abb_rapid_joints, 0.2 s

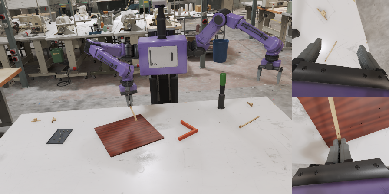R joints 122 46 54 106 83 87 8, 493 -211 896, 0 -1 -100, 29 -96 1, 8. L joints 149 20 -45 84 30 -73 -66, 415 606 971, -1 0 -100, 55 83 0, 94. Torso joints 680. Base. Camera 1801 -17 1562, -90 -7 -43, -4 100 -7
T_ROB_R: MoveAbsJ [121.5,46.4,53.6,106.1,82.5,86.9,7.9], vmax, fine, tool0;
T_ROB_R: g_MoveTo 7.6;
T_ROB_L: MoveAbsJ [149.5,20.1,-44.8,83.5,29.8,-72.8,-65.5], vmax, fine, tool0;
T_ROB_L: g_MoveTo 94.0;
Set_torso [679.5];
Set_base [0.0,0.0,0.0];

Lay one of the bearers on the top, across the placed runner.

T_ROB_R: MoveAbsJ [115.3,44.9,52.5,108.7,79.5,78.9,7.6], vmax, fine, tool0;
T_ROB_R: g_MoveTo 0.0;
T_ROB_L: MoveAbsJ [150.3,23.9,-43.5,88.9,23.3,-62.9,-82.0], vmax, fine, tool0;
